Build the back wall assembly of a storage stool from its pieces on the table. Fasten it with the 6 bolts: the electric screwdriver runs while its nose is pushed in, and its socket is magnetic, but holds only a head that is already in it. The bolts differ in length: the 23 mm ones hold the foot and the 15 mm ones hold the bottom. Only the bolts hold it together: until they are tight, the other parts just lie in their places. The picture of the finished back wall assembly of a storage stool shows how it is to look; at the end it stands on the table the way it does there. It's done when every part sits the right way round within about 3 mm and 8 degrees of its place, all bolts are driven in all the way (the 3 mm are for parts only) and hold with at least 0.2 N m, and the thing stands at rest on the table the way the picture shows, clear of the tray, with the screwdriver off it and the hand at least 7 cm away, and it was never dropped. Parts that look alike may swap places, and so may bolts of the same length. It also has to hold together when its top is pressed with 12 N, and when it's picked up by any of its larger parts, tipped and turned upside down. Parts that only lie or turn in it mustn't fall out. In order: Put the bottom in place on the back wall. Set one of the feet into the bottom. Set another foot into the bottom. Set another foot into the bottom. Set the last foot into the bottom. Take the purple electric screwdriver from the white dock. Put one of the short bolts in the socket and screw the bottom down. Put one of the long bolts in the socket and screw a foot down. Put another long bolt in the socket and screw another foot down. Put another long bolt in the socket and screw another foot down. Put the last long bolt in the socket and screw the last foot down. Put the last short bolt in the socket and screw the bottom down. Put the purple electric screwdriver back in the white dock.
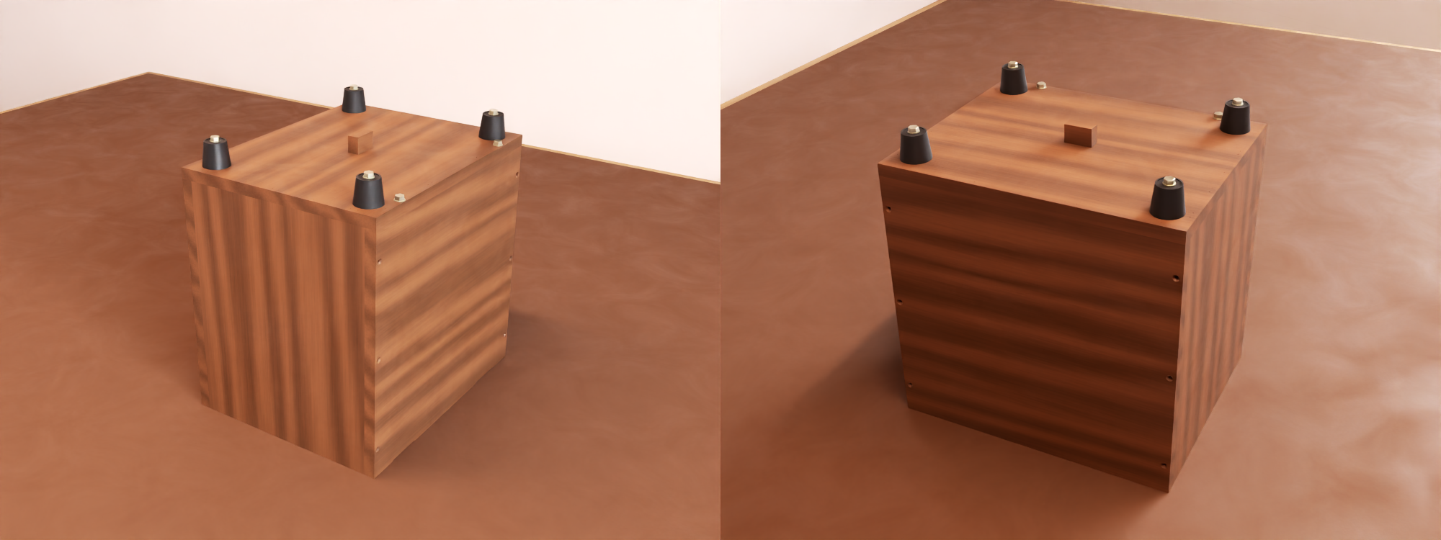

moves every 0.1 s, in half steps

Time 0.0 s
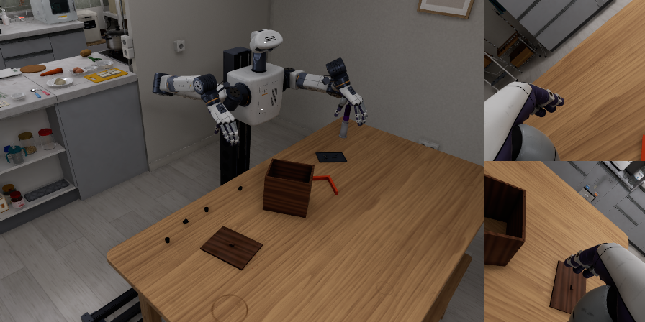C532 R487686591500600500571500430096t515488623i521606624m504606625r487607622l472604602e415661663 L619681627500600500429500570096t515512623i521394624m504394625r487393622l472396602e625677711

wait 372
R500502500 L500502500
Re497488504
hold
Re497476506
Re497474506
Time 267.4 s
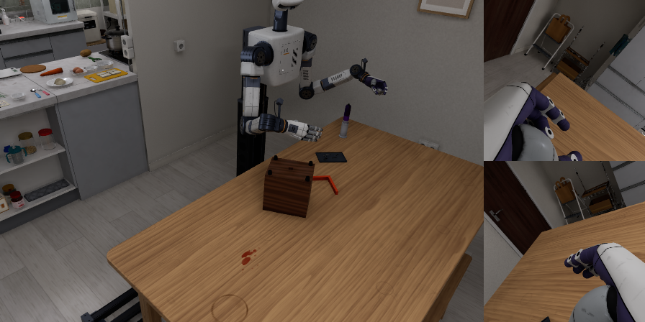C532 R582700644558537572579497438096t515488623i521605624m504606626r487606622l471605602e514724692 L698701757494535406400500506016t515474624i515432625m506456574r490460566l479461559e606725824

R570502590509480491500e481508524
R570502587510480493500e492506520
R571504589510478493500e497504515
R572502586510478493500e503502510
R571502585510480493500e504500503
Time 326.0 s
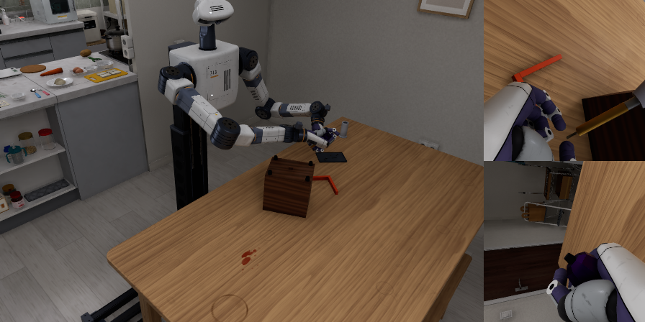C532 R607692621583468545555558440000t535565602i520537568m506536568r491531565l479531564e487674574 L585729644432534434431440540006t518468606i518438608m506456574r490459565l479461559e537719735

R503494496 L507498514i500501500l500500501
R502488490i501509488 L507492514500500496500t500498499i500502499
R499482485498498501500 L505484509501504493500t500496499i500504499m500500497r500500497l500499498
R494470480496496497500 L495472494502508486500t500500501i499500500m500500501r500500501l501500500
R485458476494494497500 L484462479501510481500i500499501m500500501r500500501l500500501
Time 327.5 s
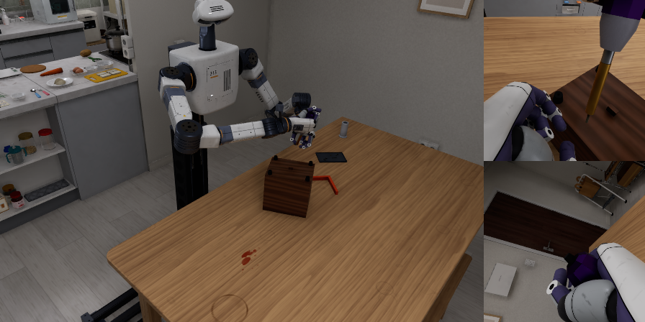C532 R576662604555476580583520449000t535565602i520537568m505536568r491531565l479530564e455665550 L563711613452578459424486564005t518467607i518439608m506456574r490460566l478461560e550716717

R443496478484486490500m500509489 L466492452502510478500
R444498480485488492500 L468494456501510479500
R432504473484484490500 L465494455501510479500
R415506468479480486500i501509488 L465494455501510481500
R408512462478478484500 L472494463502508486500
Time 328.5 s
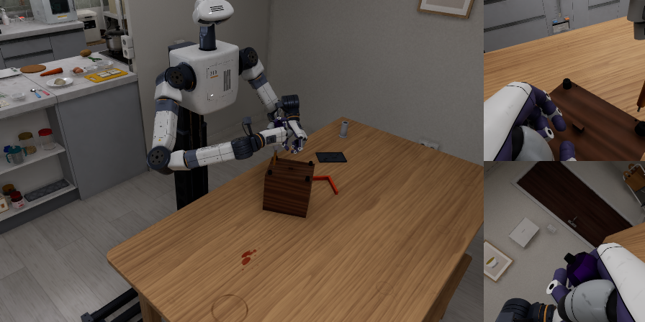C532 R541670591528495596595491471000t535565602i520537568m505536568r491531565l479530564e427700564 L554709599465587465430500571005t518467607i518439608m506456574r490460566l478461560e552715702

R483534493495494496500
R495530498
R500520500
R500514500
R500506500497500499500 L498500501
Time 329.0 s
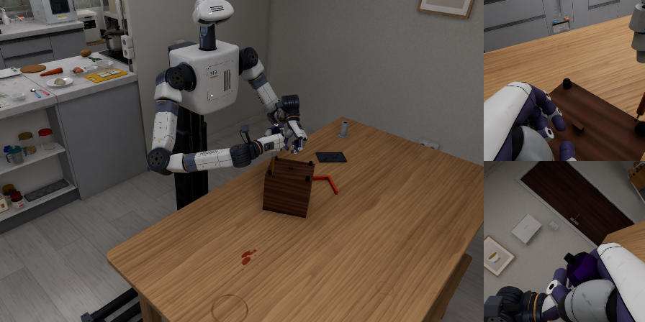C532 R540676590526496596596489473000t535565602i520537568m505536568r491531565l479530564e426704567 L554709599465587465430500571005t518467607i518439608m506456574r490460566l478461560e552715702

hold
Rm500509489
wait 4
Rl499508481
hold
hold
hold
Rl500508481
hold
hold
hold
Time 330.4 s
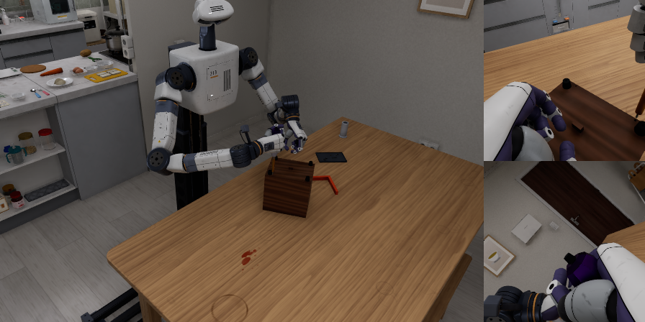C532 R540677590526496596596488473000t535565602i520537568m505536568r491531565l479530564e426704568 L554709599465587465430500571005t518467607i518439608m506456574r490460566l478461560e552716702

hold
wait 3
R498502501
R499506503
R499506503
R500504500
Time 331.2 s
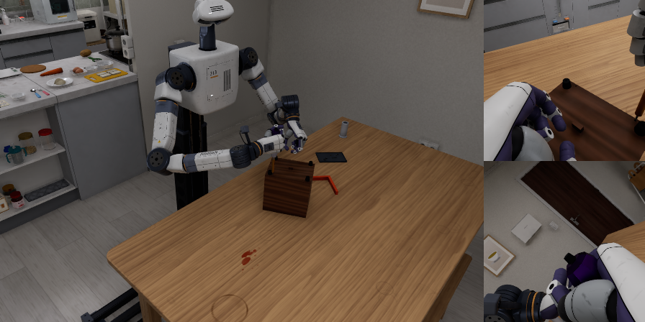C532 R540677591527496596596488473000t535565602i520537568m505536568r491531565l479530564e426704568 L554709599465587465430500571005t518467607i518439608m506456574r490460566l478461560e552716702

R500504500
R498504501
R499504503t498506497
hold
R500502500
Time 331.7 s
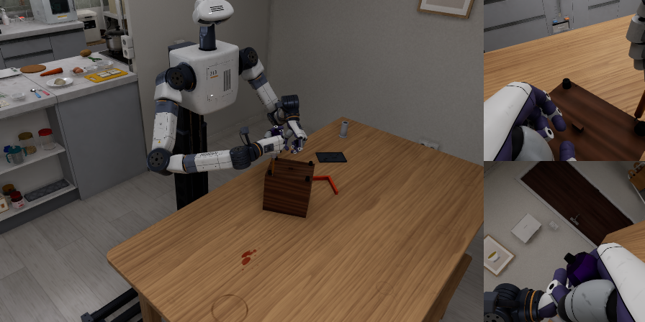C532 R539679591526496596596488473000t535565602i520537568m505536568r491531565l479530564e426705568 L554709599465587465430500571005t518467607i518439608m506456574r490460566l478461560e552716702

R500504500
R500504500498500501500
R500502500
R500502500
R500502500
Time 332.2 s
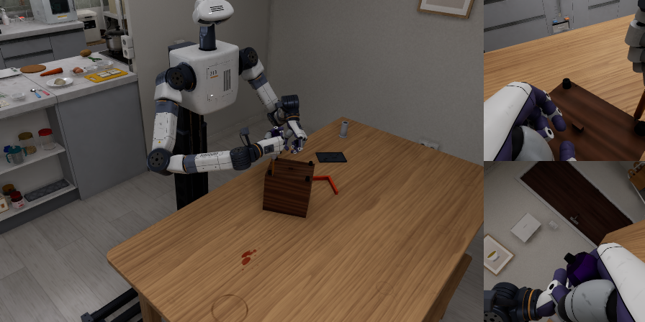C532 R540680591526496596596488473000t535565602i520537568m505536568r491531565l479530564e426705569 L554709599465587465430500571005t518467607i518439608m506456574r490460566l478461560e552716702

R500502500
R500502500r498512487
R500502500t499506496
R500504500
hold
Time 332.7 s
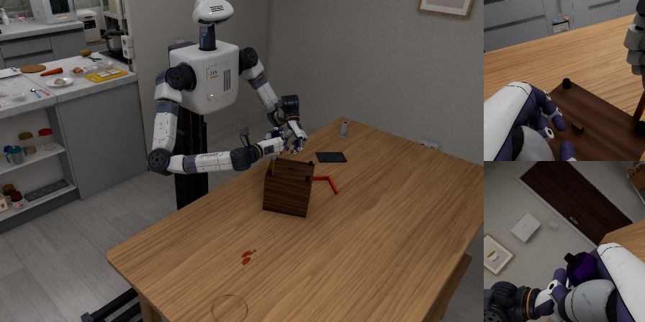C532 R540680591526496596596488473000t536565602i520537568m505536568r491531565l479530564e426705569 L554709599465587465430500571005t518467607i518439608m506456574r490460566l478461560e552716702

R500502500
R500502500
R500504500
R500498500
Ri500509488
hold
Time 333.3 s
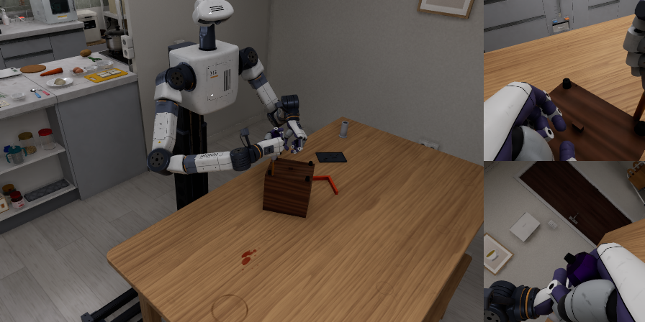C532 R540681591526497596596489473000t536565602i520537568m505536568r491531565l479530563e426705569 L554709599465587465430500571005t518467607i518439608m506456574r490460566l478461560e552716702

Rr499512487
Rt498505496i501509488
hold
hold
hold
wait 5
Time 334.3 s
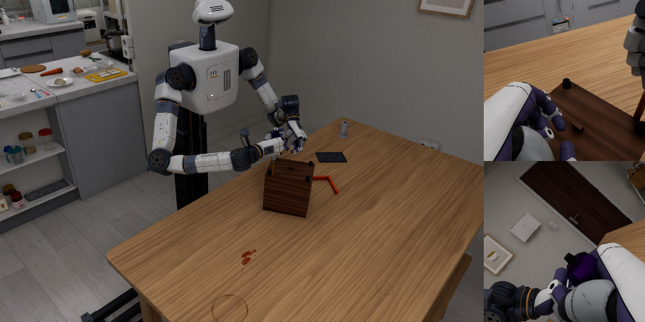C532 R540681591526496596596489473000t535566601i520537568m505536568r491531565l479530563e426705569 L554709599465587465430500571005t518467607i518439608m506456574r490460566l478461560e552716702

Ri502509488
Rt498504498
hold
hold
Rl500509481
hold
hold
Ri501509488
Rt499504497
hold
hold
hold
Rm500510490
hold
hold
Rl500508481
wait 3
Rr498512488
hold
Rt499504498m500509489l499508481
hold
hold
Rr499512487
hold
hold
R500502500
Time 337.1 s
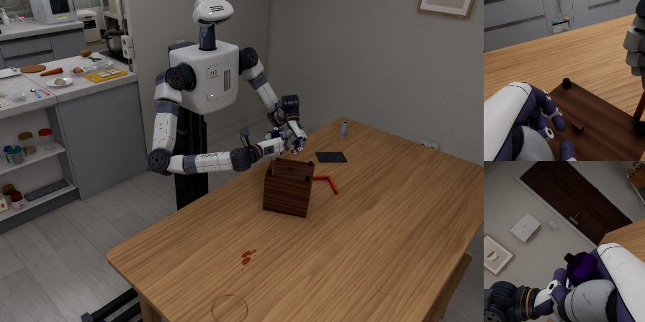C532 R540681591526496596596489473000t535565602i520537568m506536568r491532565l479530563e426705569 L554709599465587465430500571005t518467607i518439608m506456574r490460566l478461560e552716702

R500506500t498505498l500508481
R500512500
R500514500
hold
Rt498505496
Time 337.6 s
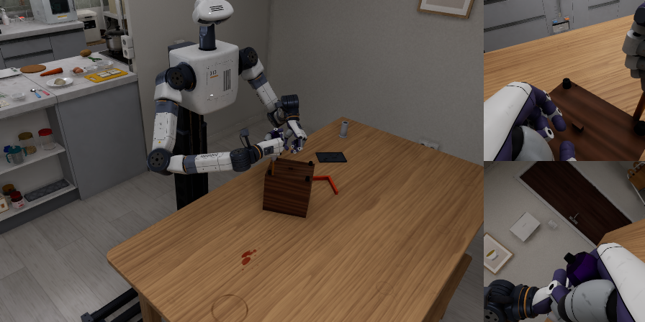C532 R540681591526497596596488473000t535565603i520537568m506536568r491532565l479530564e426706570 L554709599465587465430500571005t518467607i518439608m506456574r490460566l478461560e552715702

R501510497
hold
hold
hold
hold
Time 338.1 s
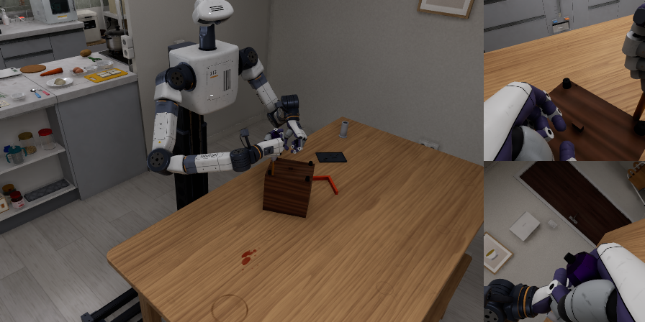C532 R540682591526497596596488473000t535565602i520537568m506536568r491532565l479530564e426706570 L554709599465587465430500571005t518467607i518439608m506456574r490460566l478461560e552716702

hold
hold
Re512530532
Rr498512486
R501510497
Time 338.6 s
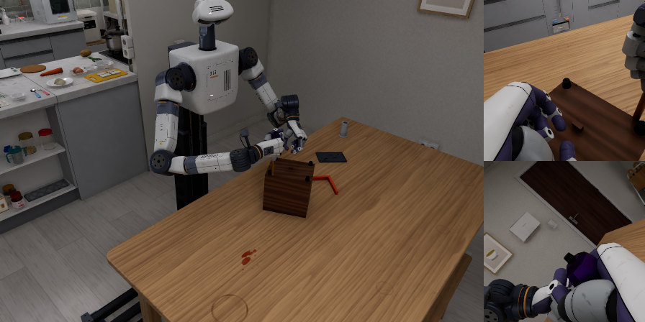C532 R540682591527497596596488473000t535565602i520537568m506536568r491531565l479530564e428709573 L554709599465587465430500571005t518467607i518439608m506456574r490460566l478461560e552716702

R501510497
hold
Rm499510489
hold
R501510497
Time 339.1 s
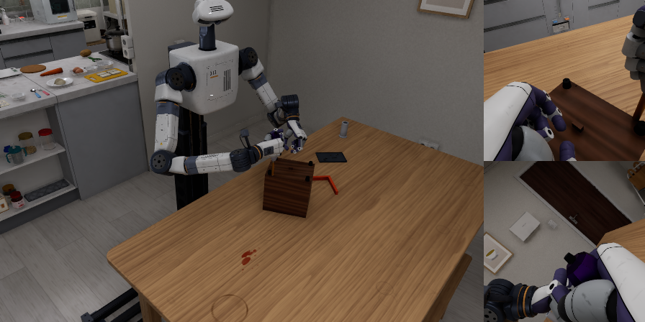C532 R540682591526497596596488473000t535565602i520537568m505536568r491531565l479530563e428709573 L554709599465587465430500571005t518467607i518439608m506456574r490460566l478461560e552716702

hold
hold
R500510496t499504498
hold
hold
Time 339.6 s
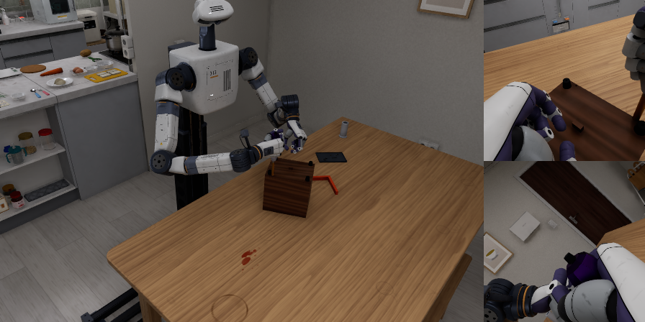C532 R540682591526497596596488473000t535565602i520537568m505536568r491531565l479530563e428709573 L554709600465587465430500571005t518467607i518439608m506456574r490460566l478461560e552716702

R501510497
hold
R501512497
hold
Rl500509481
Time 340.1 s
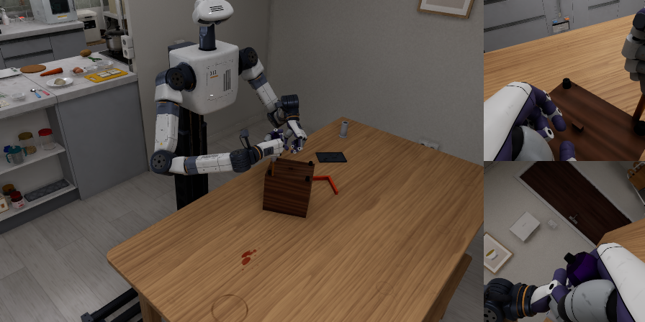C532 R540683591526497596596488473000t535565602i520537568m505536568r491531565l479530563e428709574 L554709600465587465430500571005t518467607i518439608m506456574r490460566l478461560e552716702

Rt499505497
hold
hold
Rt498505497
hold
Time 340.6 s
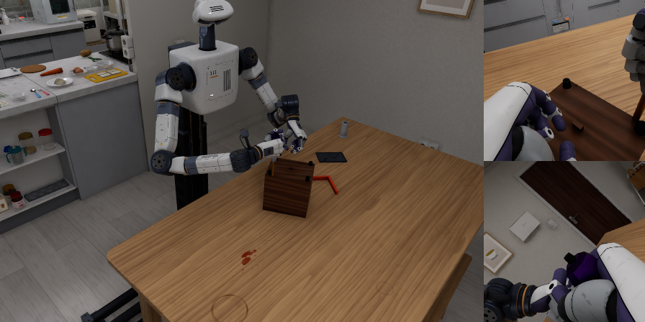C532 R540683591526497596596488473000t536565602i520537568m505536568r491531565l480530564e428709574 L554709600465587465430500571005t518467607i518439608m506456574r490460566l478461560e552716702

Rm500510489
hold
R501512497
Rl499508481
hold
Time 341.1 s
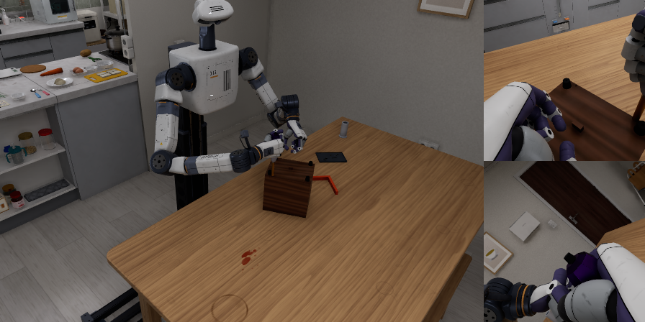C532 R540683591526497596596488473000t535565602i520537568m505536568r491531565l480530564e428709574 L554709599465587465430500571005t518467607i518439608m506456574r490460566l478461560e552716702

hold
hold
Rt498505496
hold
hold
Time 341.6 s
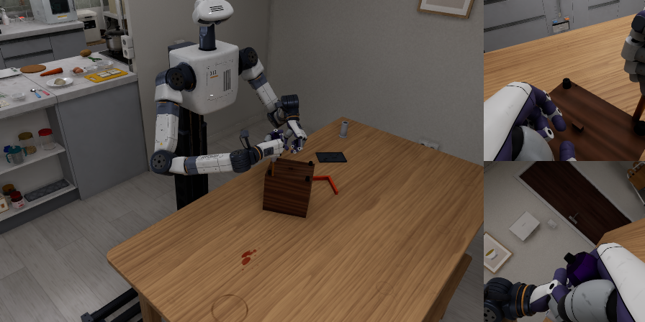C532 R540683591526498596596488473000t535566601i520537568m505536568r491531565l479530563e428709574 L554709599465587465430500571005t518467607i518439608m506456574r490460566l478461560e552716702

hold
hold
R500510496
Rt499504498 L505502504500496500500
Rr499512487 L510502511502492499500
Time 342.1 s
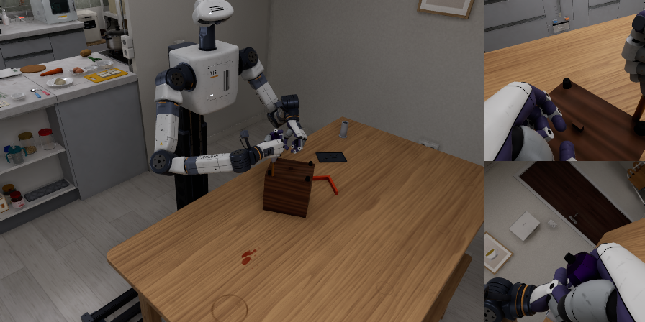C532 R540683591526497596596488473000t535566601i520537568m505536568r491531565l479530563e428709574 L554709600465587465430500571005t518467607i518439608m506456574r490460566l478461560e552716702

R501510497 L517506525502482499500
Rl500509481 L527508538503472496500
Ri500509489 L538512555504460495500
L547512568506452495500
R501510497 L552514579506444495500
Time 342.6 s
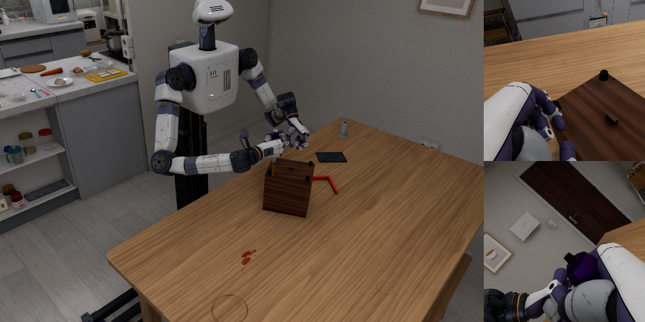C532 R540683591526497596596488473000t535565602i520537568m506536568r491531565l480530563e428710574 L562711611478589459413501549005t518467607i518439608m506456574r490460566l478461560e549718710

L552514583507442496500
Ri501509489 L554514582509440495500
L555518580509440495500
R500512496t498504498 L558518580510440497500e485504524
Rr498512487 L556518581511440499500
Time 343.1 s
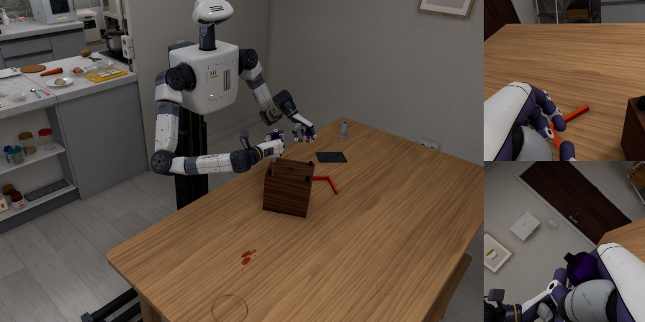C532 R540683591526497596596488474000t535565602i520537568m506536568r491531565l480530563e428710574 L576715631502591459400502501005t518467607i518439608m506456574r490460566l478461560e543720718

L556514581511440499500
Rl499508481 L555516580511440499500
L557516579509440500500e501500502
Rm500510490 L557516579510440502500e497502495
R501510497 L559516578510440502500e466518466
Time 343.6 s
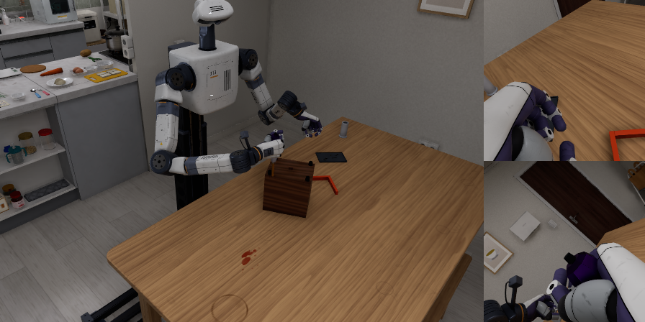C532 R540683591526497596596488474000t535565602i520537568m506536568r491531565l479530563e428710574 L590718652520594472412504452005t518467607i518439608m506456574r490460566l478461560e541721720

L554520573509442504500e438528438
L550530571510442506500e440526432
L549538567509442504500e460512442
L550546566509442504500e479506452
L551552563507442505500
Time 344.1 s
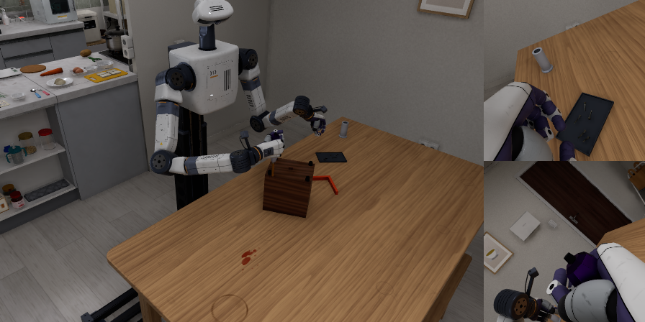C532 R539683591526497596596488474000t535565602i520537568m506536568r491531565l479530563e428710574 L602724669526596487441505419005t518467607i518439608m506456574r490460566l478461560e530726707

Ri502509489 L550558562508442507500e506496456
L549560560506442508500
L549564555505442506500
L549562555504444507500
L544562549504450507500
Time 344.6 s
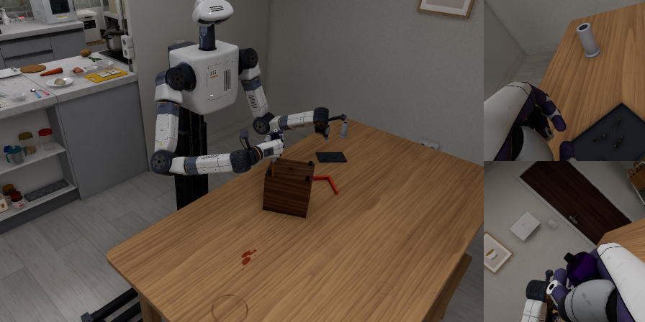C532 R540683591526497596596488474000t535565602i520537568m506536568r491531565l479530563e428710574 L615740687521598506491508401005t518467607i518439608m506456574r490460566l478461560e535723697

L536560542503460505500
Rl500509481 L524556528502472504500
Rm499510489 L514546518501484502500
L505534509500492500500
Ri501509489 L502522504
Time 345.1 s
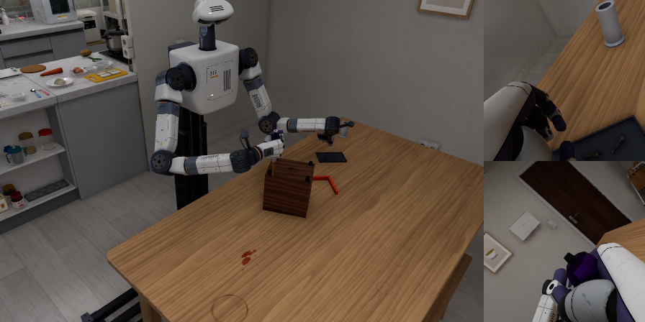C532 R540683591526498596596488474000t535565602i520538568m505536568r491531565l480530563e428710574 L621753694516598511513509401005t518467607i518439608m506456574r490460566l478461560e540721694

Rt499504497 L499512498
hold
hold
hold
Rl499508481
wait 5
R504506495501500502500i500509488
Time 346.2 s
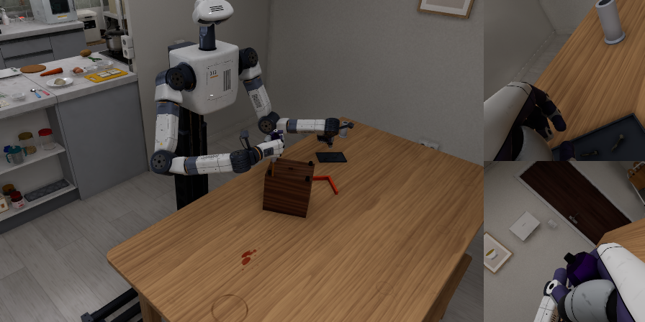C532 R540683591526497596596488474000t536565601i520537568m505536568r491531565l479530563e428710574 L620754694516598511514509401005t518467607i518439608m506456574r490460566l478461560e540721694

R508502494503500505500
R513502491505500509500
R517504489506500511500
R519506488506500512500
R520506487506500515500i501509488
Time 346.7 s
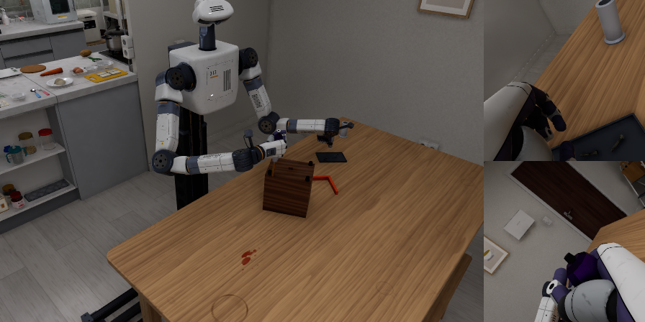C532 R542682590527496596596495473000t535565601i520537568m505536568r491531565l479530563e430708571 L620754694516598511514509401005t518467607i518439608m506456574r490460566l478461560e540721694

R525506487507500517500
R527506486507500519500t498504498l500509481
R527508486507500519500m500509489
R525510487507500519500
R526512489507500519500
